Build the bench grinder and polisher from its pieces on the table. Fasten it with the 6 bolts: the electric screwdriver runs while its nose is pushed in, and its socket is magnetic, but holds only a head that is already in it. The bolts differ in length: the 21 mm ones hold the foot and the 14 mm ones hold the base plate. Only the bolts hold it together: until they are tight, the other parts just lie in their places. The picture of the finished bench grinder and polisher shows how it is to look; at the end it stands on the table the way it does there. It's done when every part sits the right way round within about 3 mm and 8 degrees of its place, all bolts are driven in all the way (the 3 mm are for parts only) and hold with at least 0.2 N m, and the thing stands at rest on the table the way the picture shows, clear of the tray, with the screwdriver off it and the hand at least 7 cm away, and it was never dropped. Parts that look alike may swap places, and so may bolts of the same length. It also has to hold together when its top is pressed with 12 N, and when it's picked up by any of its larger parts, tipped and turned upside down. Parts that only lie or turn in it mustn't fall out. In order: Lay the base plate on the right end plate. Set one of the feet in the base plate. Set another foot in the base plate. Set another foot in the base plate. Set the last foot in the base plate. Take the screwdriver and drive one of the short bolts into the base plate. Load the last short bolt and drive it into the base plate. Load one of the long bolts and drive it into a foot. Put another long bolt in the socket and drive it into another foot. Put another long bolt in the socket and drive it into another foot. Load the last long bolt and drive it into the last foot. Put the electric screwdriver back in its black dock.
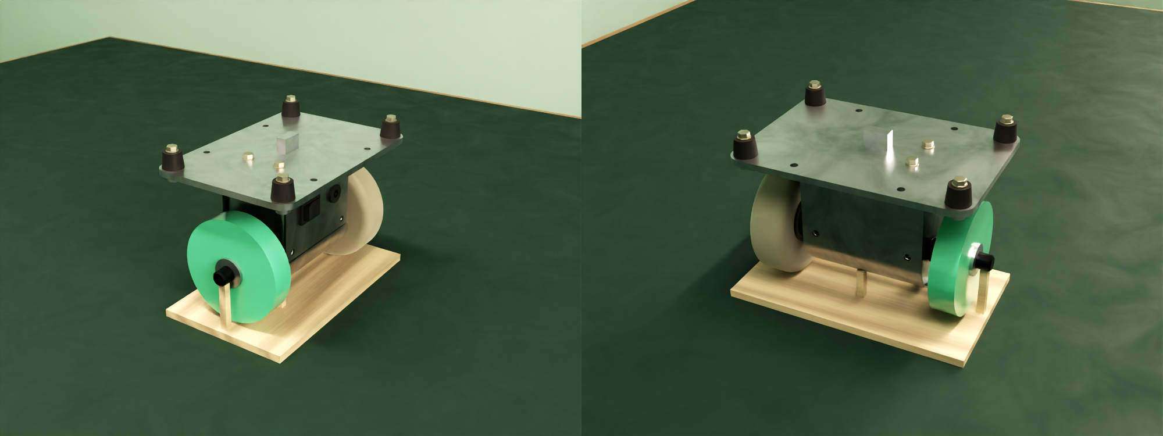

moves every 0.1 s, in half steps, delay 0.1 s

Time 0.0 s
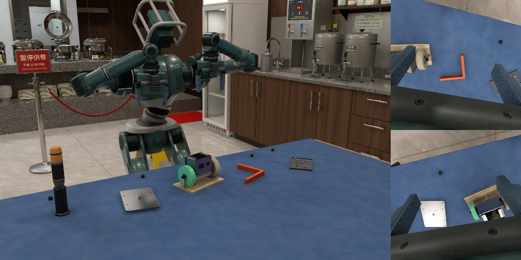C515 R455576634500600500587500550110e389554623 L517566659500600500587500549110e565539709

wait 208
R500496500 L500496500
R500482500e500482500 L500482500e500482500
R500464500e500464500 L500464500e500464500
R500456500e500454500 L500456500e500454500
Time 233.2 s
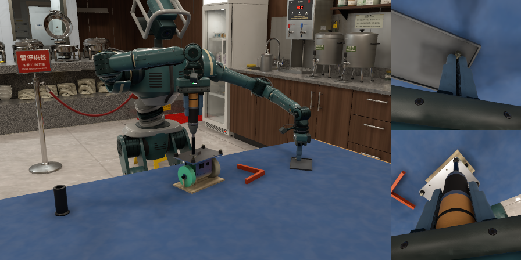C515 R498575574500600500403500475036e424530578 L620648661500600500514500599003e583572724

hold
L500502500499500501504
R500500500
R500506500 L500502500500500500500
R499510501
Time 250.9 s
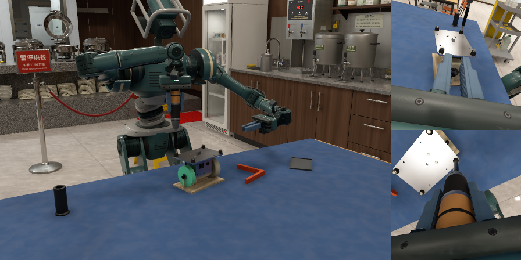C515 R482575591500600500403500474036e409530576 L550600622414512451451500587013e575587721

hold
hold
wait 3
R500498500
R500504500
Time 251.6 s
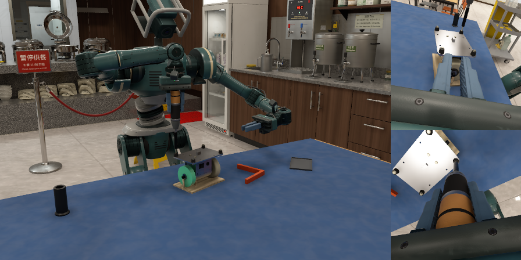C515 R482575591500600500403500475036e409530576 L550600622414512451451500587013e576585721

R500508500
R500510500
R500510500
R500510500
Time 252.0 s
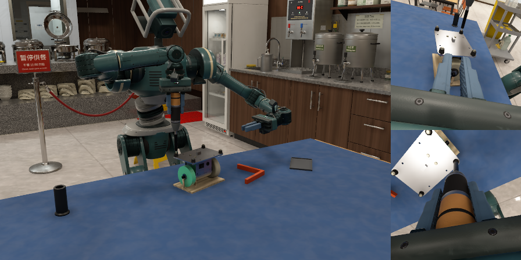C515 R482577591500600500403500474036e409531576 L550600622414512451451500587013e576585721

R500510500
R500512500
hold
R500508500
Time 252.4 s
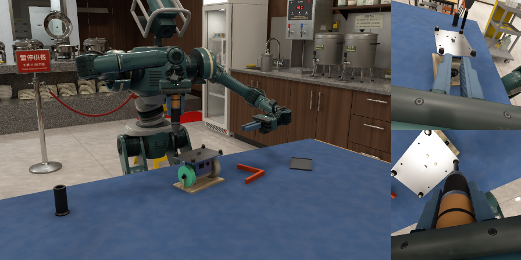C515 R482578591500600500403500475036e409532576 L550600622414513451451501587013e576585721

hold
R500508500
R500510500
hold
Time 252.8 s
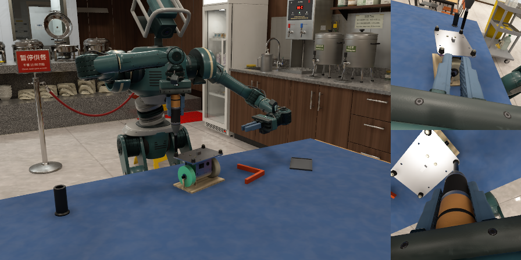C515 R482578591500600500403500475036e409532576 L550600622414512451451500587013e576585721

hold
hold
hold
R500508500
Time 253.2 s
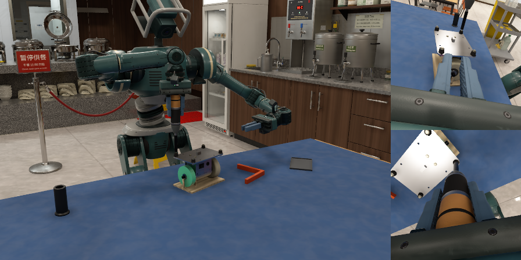C515 R482579591500600500403500475036e409532576 L550600622414512451451500587013e576585721

hold
hold
hold
hold
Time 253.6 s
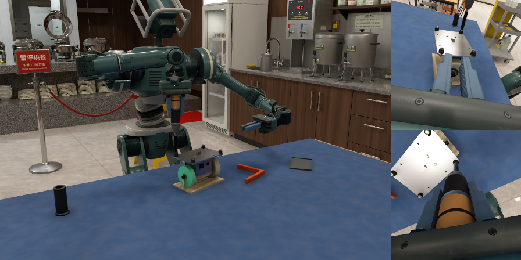C515 R482579591500600500403500474036e409532576 L550600622414512451451501587013e576585721

R500508500
hold
R500510500
hold
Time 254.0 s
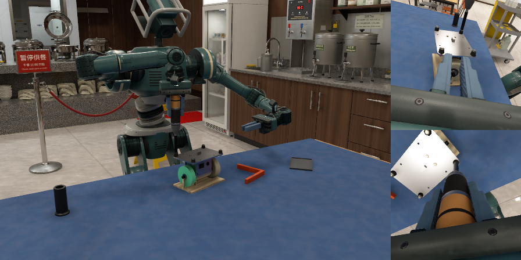C515 R482579591500600500403500474036e409532576 L550600622414512451451501587013e576585721

hold
hold
R500510500
hold
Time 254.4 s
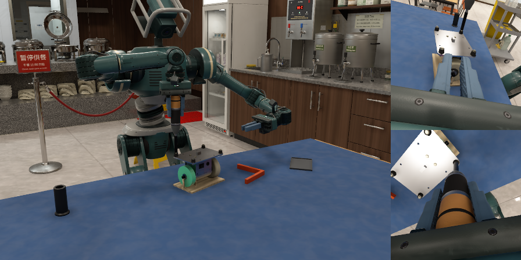C515 R482579591500600500403500474036e409532576 L550600622414512451451501587013e576585721

hold
hold
hold
R500510500
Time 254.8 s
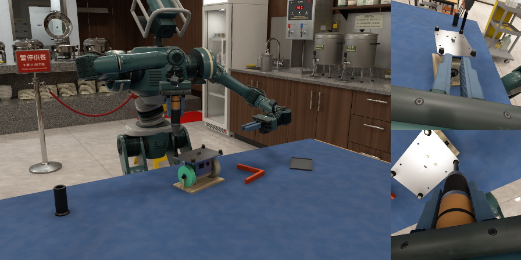C515 R482580591500600500403499474036e409532576 L550600622414512451451501587013e576585721

hold
hold
hold
R500510500
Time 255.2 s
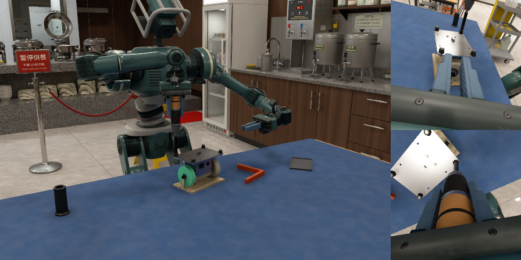C515 R482580591500600500403499474036e409532576 L550600622414512451451501587013e576585721

hold
hold
hold
R500510500
